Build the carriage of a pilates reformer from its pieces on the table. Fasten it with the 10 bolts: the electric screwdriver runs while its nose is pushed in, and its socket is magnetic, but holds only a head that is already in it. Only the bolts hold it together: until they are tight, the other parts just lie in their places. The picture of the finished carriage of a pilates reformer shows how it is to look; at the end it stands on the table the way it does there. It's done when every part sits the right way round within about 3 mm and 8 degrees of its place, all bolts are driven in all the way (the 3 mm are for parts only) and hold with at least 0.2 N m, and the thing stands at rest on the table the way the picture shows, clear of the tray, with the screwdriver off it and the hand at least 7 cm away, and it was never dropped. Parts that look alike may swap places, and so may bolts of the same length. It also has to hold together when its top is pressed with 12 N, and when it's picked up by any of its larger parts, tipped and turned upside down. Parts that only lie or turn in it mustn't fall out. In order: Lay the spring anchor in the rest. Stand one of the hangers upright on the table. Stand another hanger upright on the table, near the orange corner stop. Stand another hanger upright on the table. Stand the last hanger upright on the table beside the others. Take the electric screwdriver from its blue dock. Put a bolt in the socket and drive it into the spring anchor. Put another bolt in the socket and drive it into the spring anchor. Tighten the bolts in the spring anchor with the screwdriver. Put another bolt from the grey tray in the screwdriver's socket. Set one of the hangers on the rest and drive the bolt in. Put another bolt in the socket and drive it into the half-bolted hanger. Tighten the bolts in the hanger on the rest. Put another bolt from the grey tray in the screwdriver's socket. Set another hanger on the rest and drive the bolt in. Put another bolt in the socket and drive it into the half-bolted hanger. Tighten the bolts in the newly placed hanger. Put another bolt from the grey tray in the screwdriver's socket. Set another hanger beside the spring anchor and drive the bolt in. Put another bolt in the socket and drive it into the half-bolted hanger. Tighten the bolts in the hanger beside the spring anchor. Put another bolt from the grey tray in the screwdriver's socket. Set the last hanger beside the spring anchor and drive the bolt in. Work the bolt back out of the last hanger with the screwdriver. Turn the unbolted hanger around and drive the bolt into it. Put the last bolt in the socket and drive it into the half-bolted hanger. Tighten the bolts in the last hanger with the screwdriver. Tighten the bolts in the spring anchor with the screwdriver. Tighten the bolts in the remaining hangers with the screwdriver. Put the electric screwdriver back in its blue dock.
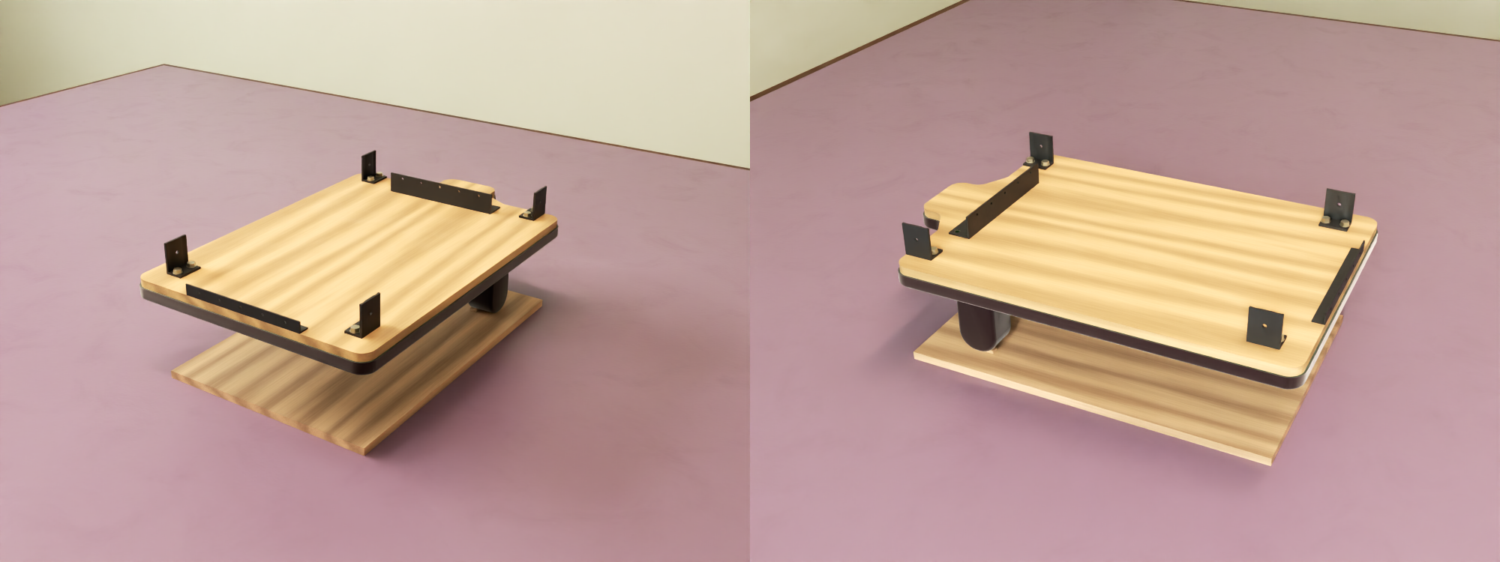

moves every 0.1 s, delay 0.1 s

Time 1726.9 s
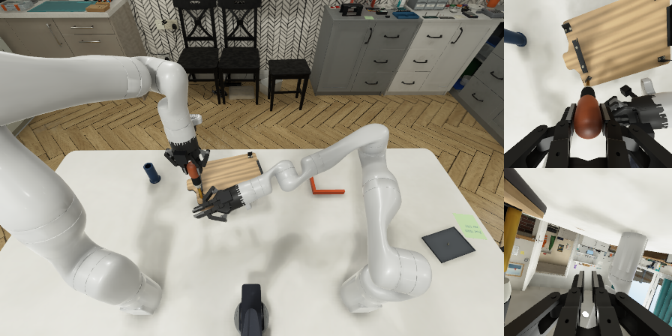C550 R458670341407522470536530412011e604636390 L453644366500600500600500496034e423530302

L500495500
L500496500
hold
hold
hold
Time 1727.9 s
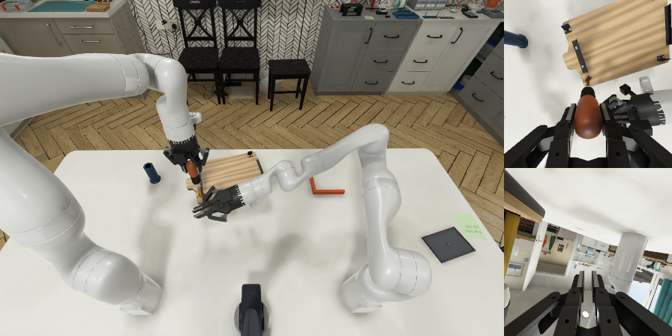C550 R458670341407522470536530412011e604636390 L453642366500600501600500494034e422530300

hold
hold
hold
hold
hold
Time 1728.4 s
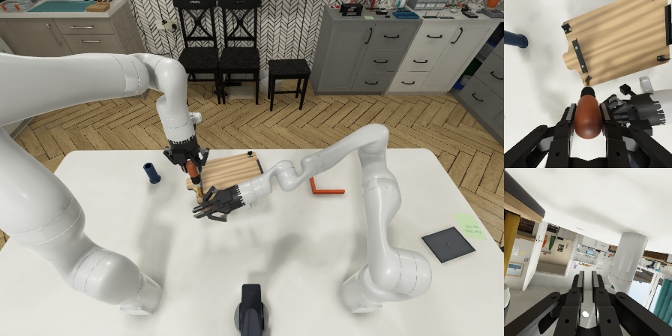C550 R458670341407522470536530412011e604636390 L453642366500600501600500494034e422530301

hold
hold
hold
hold
hold
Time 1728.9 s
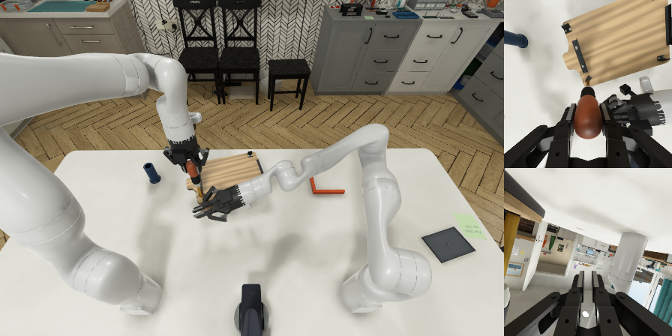C550 R458670341407522470536530412011e604636390 L453642366500600501600500495034e422530301

hold
hold
hold
hold
hold
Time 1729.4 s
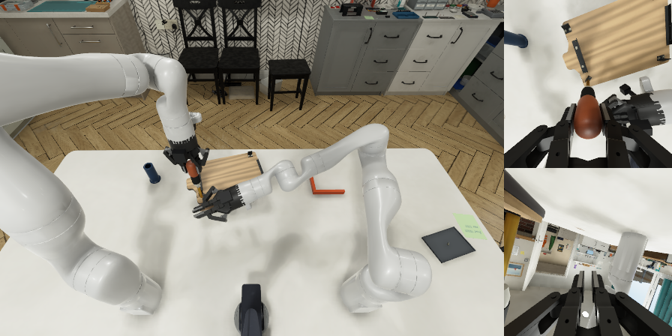C550 R458670341407522470536530412011e604636390 L453642365500600501600500494034e422530300

hold
hold
hold
hold
hold
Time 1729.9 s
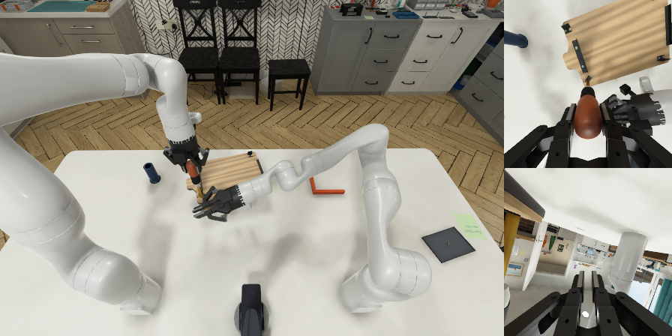C550 R458670341407522470536530412011e604636390 L453642366500600501600500494034e422530301

hold
hold
hold
hold
hold
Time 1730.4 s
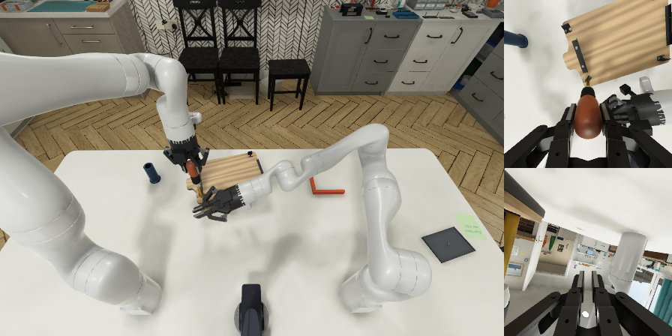C550 R458670341407522470536530412011e604636390 L453642366500600500600500494034e423530301

hold
hold
hold
hold
hold
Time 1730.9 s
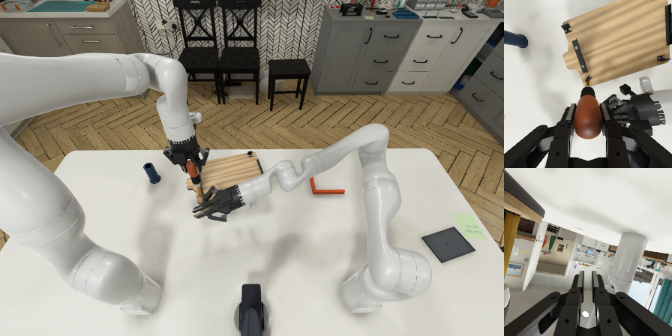C550 R458670341407522470536530412011e604636390 L453642366500600500600500494034e423530301

hold
hold
hold
hold
hold
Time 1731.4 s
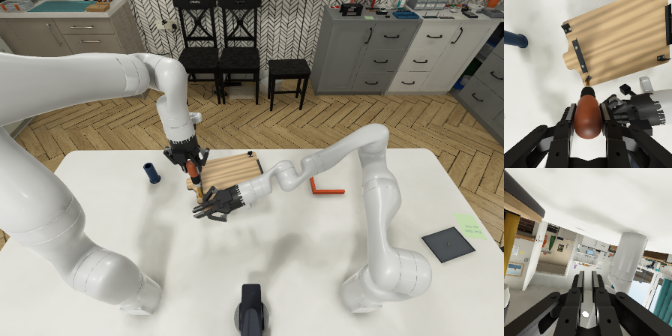C550 R458670341407522470536530412011e604636390 L453642366500600500600500494034e423530301

hold
hold
hold
hold
hold
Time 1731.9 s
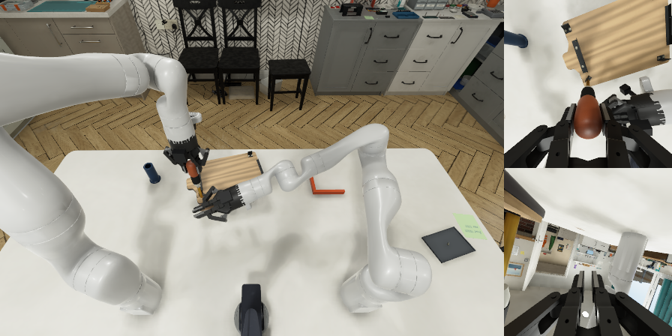C550 R458670341407522470536530412011e604636390 L453642366500600500600500494034e423530301

hold
hold
hold
hold
hold
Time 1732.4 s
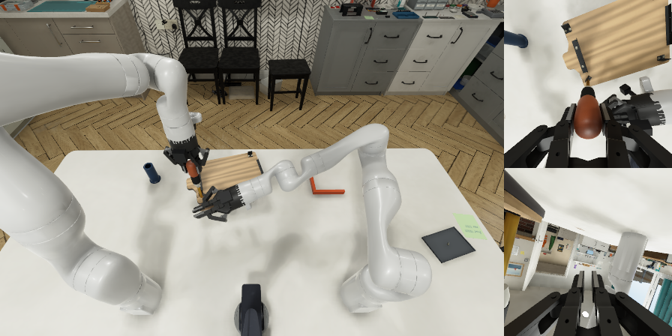C550 R458670341407522470536530412011e604636390 L453642366500600500600500494034e423530301

hold
hold
hold
hold
hold
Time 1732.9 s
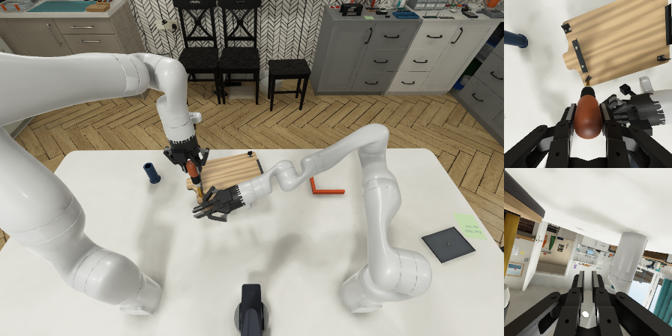C550 R458670341407522470536530412011e604636390 L453642366500600500600500494034e423530301

hold
hold
hold
hold
hold
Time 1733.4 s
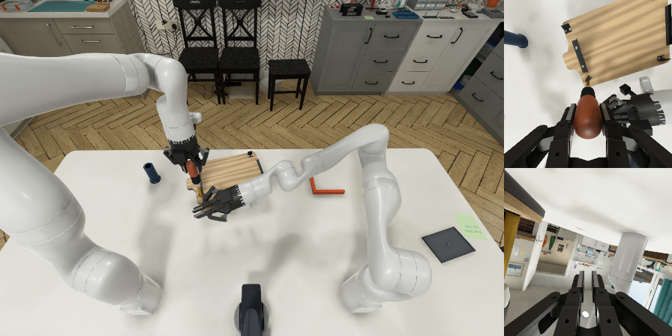C550 R458670341407522470536530412011e604636390 L453642366500600500600500494034e423530301

hold
hold
hold
hold
hold
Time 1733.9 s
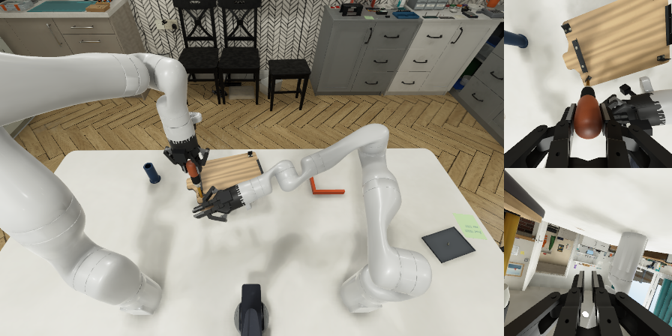C550 R458670341407522470536530412011e604636390 L453642366500600500600500494034e423530301

hold
hold
hold
hold
hold
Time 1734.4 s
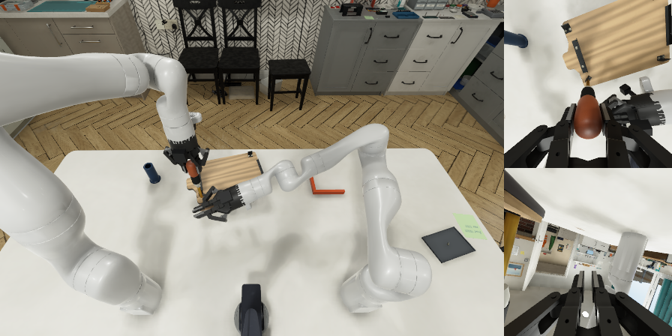C550 R458670341407522470536530412011e604636390 L453642366500600500600500494034e423530301

hold
hold
hold
hold
hold
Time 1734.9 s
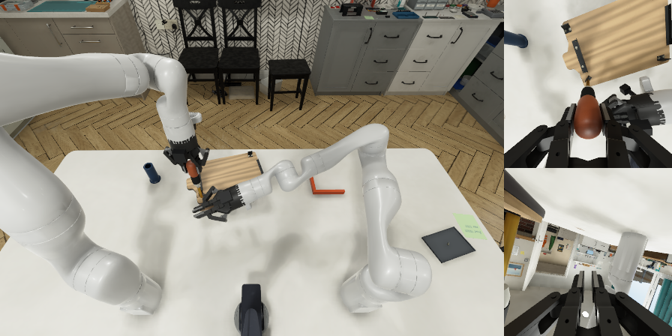C550 R458670341407522470536530412011e604636390 L453642366500600500600500494034e423530301

hold
hold
hold
hold
hold
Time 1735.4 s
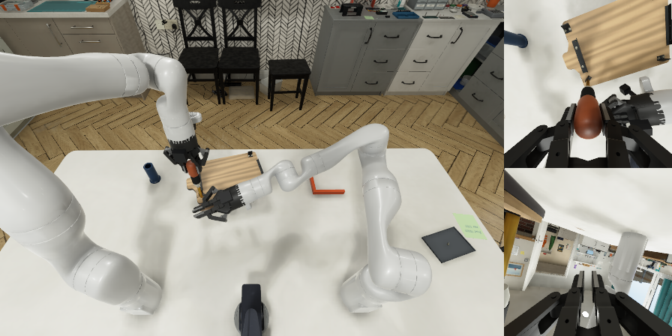C550 R458670341407522470536530412011e604636390 L453642366500600500600500494034e423530301

hold
hold
hold
hold
hold
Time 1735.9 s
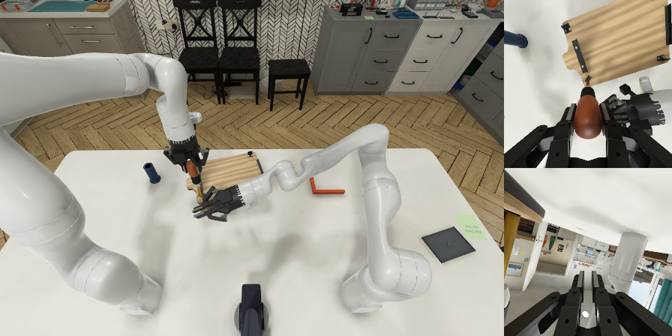C550 R458670341407522470536530412011e604636390 L453642366500600500600500494034e423530301

hold
hold
hold
hold
hold
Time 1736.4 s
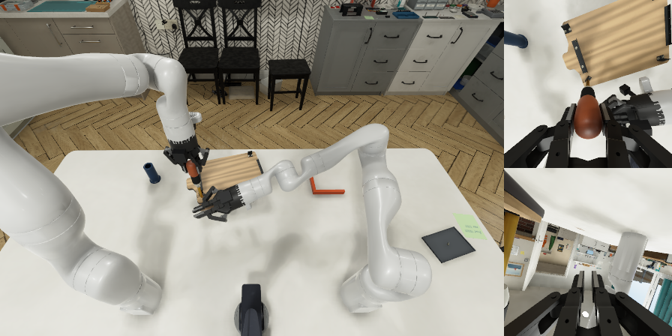C550 R458670341407522470536530412011e604636390 L453642366500600501600500494034e422530301

hold
hold
hold
hold
hold
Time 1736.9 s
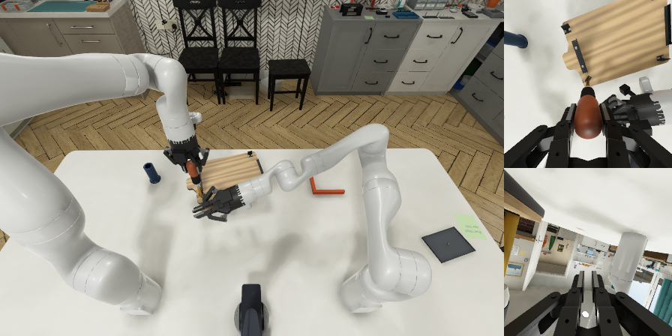C550 R458670341407522470536530412011e604636390 L453642366500600501600500494034e422530300

hold
hold
hold
hold
hold
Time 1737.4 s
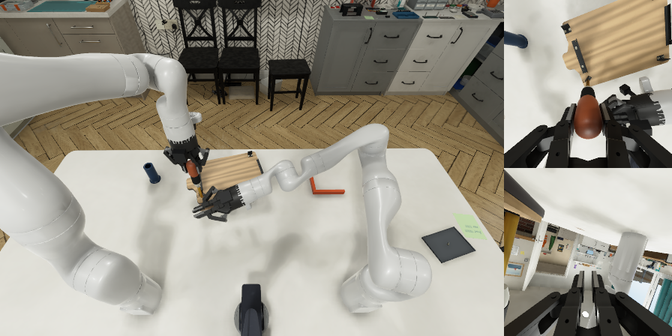C550 R458670341407522470536530412011e604636390 L453642366500600501600500494034e422530300

hold
hold
hold
hold
hold
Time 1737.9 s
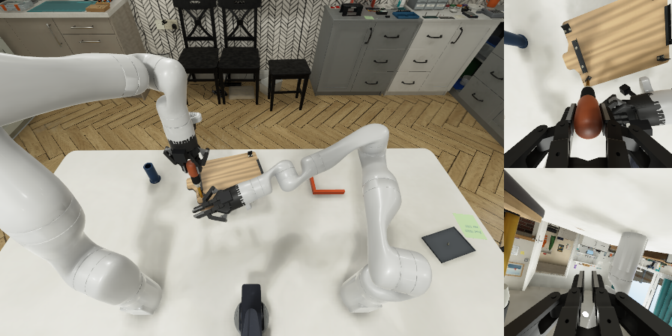C550 R458670341407522470536530412011e604636390 L453642366500600501600500494034e422530300

hold
hold
hold
hold
hold
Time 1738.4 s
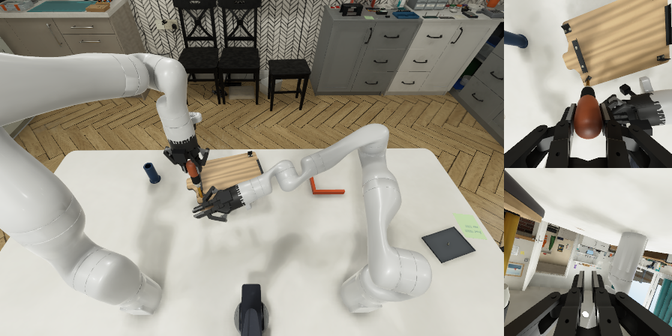C550 R458670341407522470536530412011e604636390 L453642366500600501600500494034e422530301

hold
hold
hold
hold
hold
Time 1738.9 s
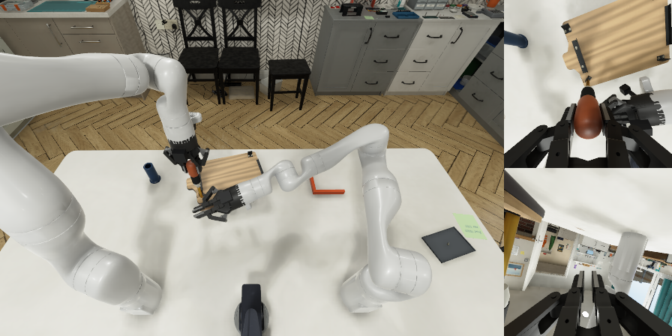C550 R458670341407522470536530412011e604636390 L453642366500600501600500494034e423530301

hold
hold
hold
hold
hold
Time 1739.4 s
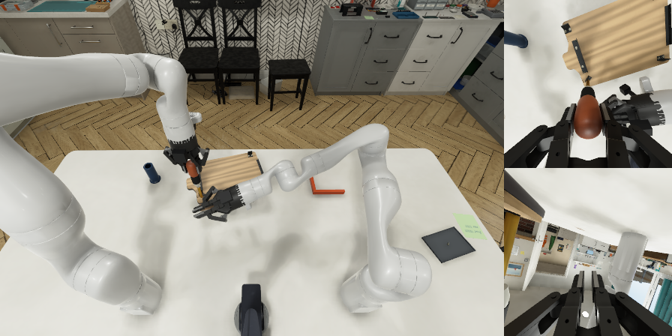C550 R458670341407522470536530412011e604636390 L453642366500600501600500494034e422530301

hold
hold
R500499500
R502493497
R504486494
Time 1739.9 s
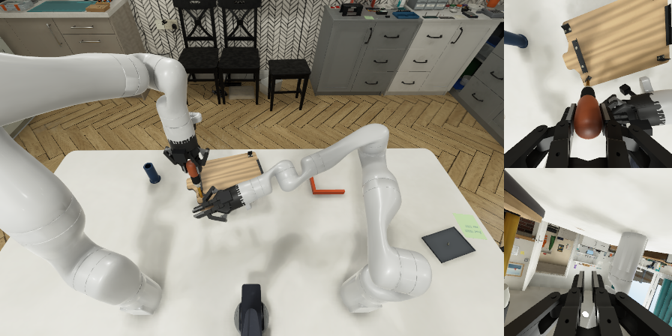C550 R458670341407522470536530412011e604636390 L453642366500600501600500494034e422530301

R506480492
R508477492
R513478495501498500500
R517482499503497500500
R520484502503496500500
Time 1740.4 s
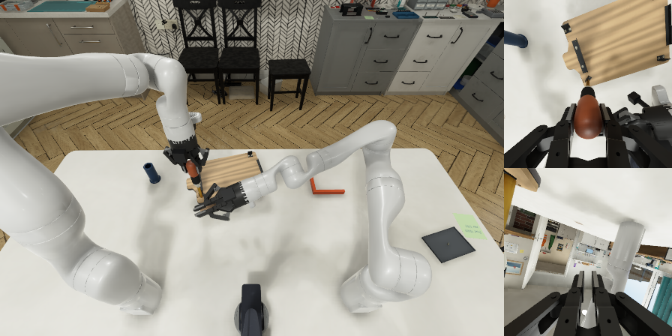C550 R462660338408523469537531412011e607628389 L453642366500600501600500494034e422530300

R521485501503495500500
R523486505504495501500
R525488505504495501500
R528488507505494500500
R531486507506492500500
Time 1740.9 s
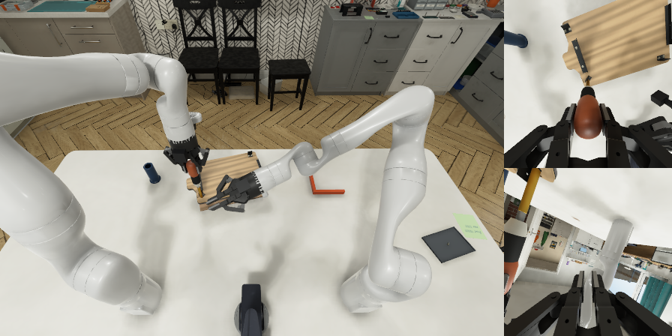C550 R474652339410524464543537417011e612593379 L453642365500600500600500494034e422530301

R535484508507491500500
R538483508507490500500
R539483507509488500500
R541483508511486500500e504468472
R541483507512484500500
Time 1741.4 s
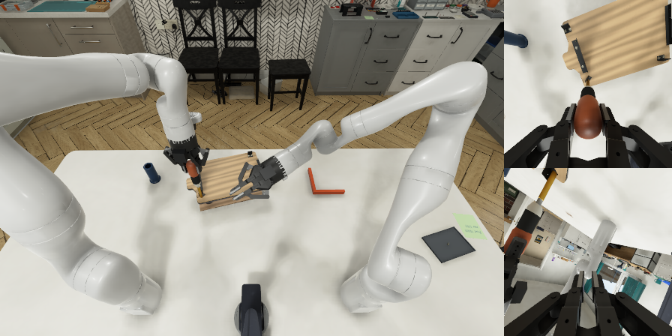C550 R493643343416530454555547431011e618570363 L453642366500600500600500494034e423530301

R541482507513482500500
R542483508515480500500
R543483509517478500500e498486486
R542484509518477500500
R541484509519476500500
